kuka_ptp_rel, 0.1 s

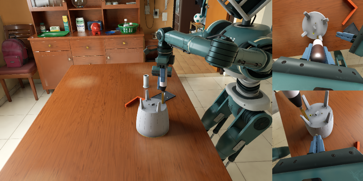R joints 73 40 -84 113 -104 47 -2, 442 1 180, 20 65 -73, 96 -28 1, 2. L joints 111 33 -99 101 -72 89 44, 441 114 295, -1 0 -100, -38 -93 1, 36. Torso joints 394. Base. Camera 595 1004 716, -2 -88 -48, -100 3 -3

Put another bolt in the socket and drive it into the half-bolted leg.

R: PTP_REL {A1 -1.05, A2 -1.95, A3 0.36, A4 -0.77, A5 -4.25, A6 -0.96, A7 4.12}
R: GRIP(0.0)
L: GRIP(0.4)
